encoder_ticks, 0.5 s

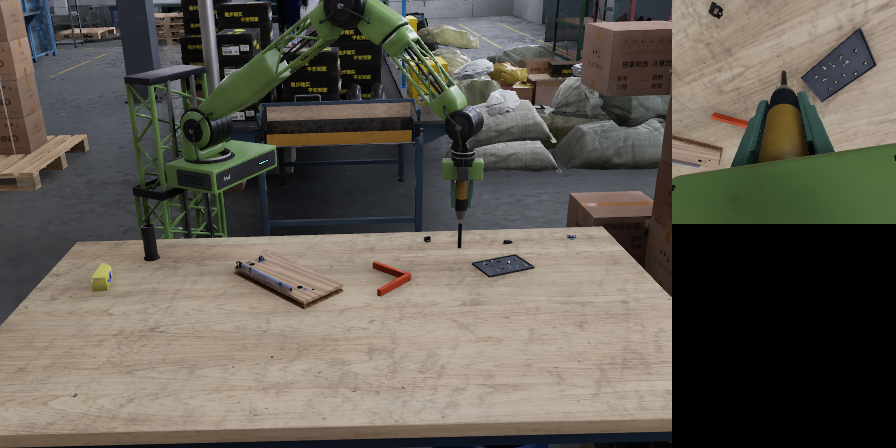R joints -2 51 87 0 42 70, 967 24 165, 0 -1 -100, 93 38 0, 34. Torso joints 700. Base. Camera 1609 -1726 845, -48 80 -37, 86 51 -3
2030,2628,3039,2046,2522,2845,34,700,0,0,2048

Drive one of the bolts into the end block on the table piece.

2029,2633,3041,2045,2514,2841,23,700,0,0,2048
